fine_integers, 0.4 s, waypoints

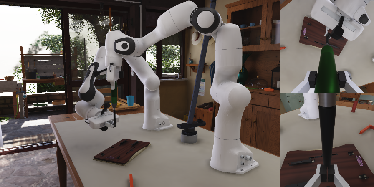R 458 -66 138, -48 84 -27, 87 50 0, 2. L 451 -55 351, 2 -1 -100, -49 -87 0, 33. Camera 863 1145 487, -42 -90 -14, -90 43 -1
45790,-6627,13817,-9536,-16532,-7282,171,45100,-5512,35099,30307,-7967,427,3277

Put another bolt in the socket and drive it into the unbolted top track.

45789,-6627,13717,-9531,-16536,-7289,1771,45096,-5513,35183,30312,-7969,422,0
